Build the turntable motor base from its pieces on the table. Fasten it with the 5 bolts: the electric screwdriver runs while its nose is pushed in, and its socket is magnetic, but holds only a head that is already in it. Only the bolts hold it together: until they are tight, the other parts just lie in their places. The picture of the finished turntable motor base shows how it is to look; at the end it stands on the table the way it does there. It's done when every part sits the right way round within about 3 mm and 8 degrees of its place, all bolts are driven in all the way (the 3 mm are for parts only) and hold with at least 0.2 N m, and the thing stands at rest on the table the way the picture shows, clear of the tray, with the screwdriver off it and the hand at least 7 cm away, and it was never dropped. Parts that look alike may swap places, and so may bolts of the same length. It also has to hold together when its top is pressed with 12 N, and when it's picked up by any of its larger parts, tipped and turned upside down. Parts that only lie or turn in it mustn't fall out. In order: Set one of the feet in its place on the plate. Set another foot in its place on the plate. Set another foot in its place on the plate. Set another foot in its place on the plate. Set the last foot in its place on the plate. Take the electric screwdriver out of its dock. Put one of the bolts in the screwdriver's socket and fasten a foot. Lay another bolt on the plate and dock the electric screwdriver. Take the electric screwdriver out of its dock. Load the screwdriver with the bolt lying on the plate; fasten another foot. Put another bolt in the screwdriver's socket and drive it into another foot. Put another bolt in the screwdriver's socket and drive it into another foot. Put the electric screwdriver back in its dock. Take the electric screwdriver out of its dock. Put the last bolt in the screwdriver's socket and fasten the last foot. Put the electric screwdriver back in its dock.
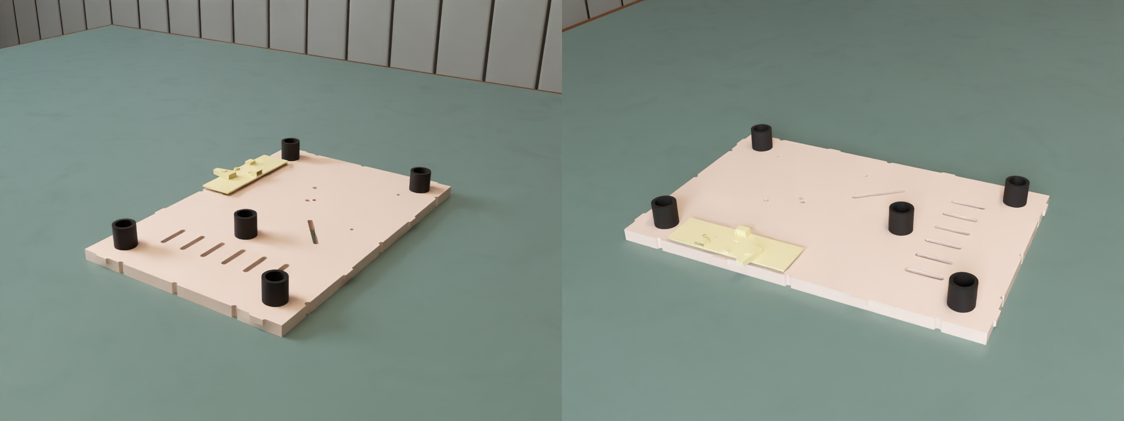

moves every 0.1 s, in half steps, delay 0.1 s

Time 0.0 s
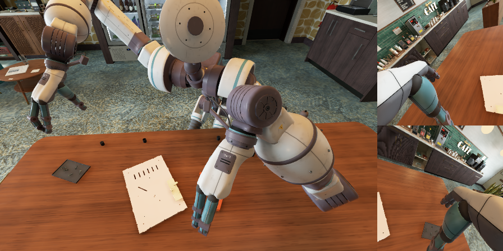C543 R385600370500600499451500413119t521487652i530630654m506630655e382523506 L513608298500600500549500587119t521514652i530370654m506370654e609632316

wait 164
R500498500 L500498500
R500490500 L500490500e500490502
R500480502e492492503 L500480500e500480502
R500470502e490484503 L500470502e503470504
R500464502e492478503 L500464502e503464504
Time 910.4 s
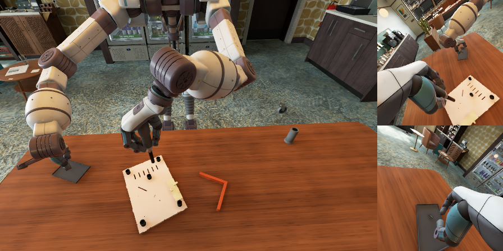C543 R354669367502600500441501581006t524539633i526577636m508554593e343583449 L466601338508600498595493531018t520463652i535424654m509425654e554587424

Lt507467488i496525489
Lm499510496
hold
hold
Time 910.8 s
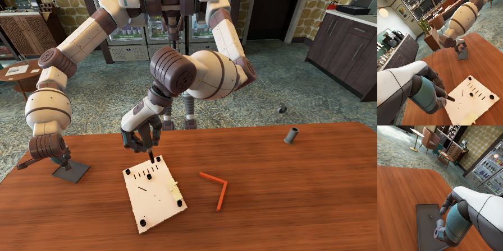C543 R354669367502600500441501581006t524539633i526577636m508554593e343583449 L466601338508600498595493531019t522464653i533423655m509426654e554587424

hold
hold
Lt505467488
hold
hold
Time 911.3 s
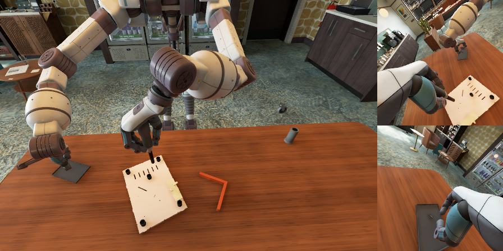C543 R354669367502600500441501581006t524539633i526577636m508554593e343583449 L466601338508600498595493531019t522464653i533423655m508426654e554587424

hold
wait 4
R498504500500504500500
R494510501500508500500
R486520504500516500500
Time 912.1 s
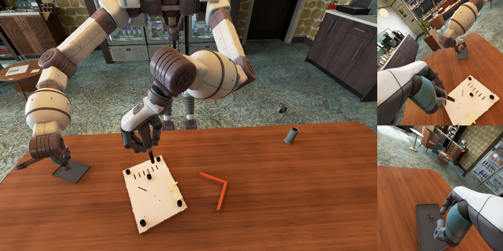C543 R354670367501600500443501582006t524539633i526577636m508554593e344583449 L466601338508600498595493531019t522464653i533423655m508426654e554587424

R480526505500522502500
R480530503500526502500
R484528502500524500500 Lt505467488
R488526502500518500500 L500498500
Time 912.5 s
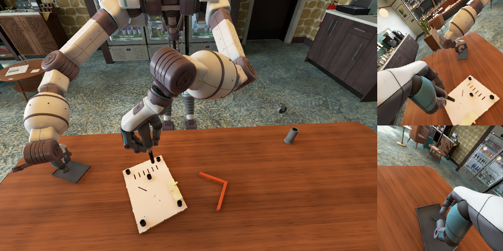C543 R350676368501600500458501591006t524539633i526577636m508554593e347586448 L466601338508600498595493531019t521464653i533423655m508426654e554587424

R492526503
R496524503498504502500
R498520500
R500512500
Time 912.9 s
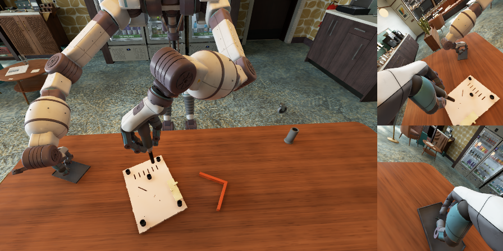C543 R349681368500600500462501593006t524539633i526577636m508554593e348588447 L466602338508600498595493531019t521464653i533423655m508426654e554587424

R500506500
hold
Lt504468488
hold
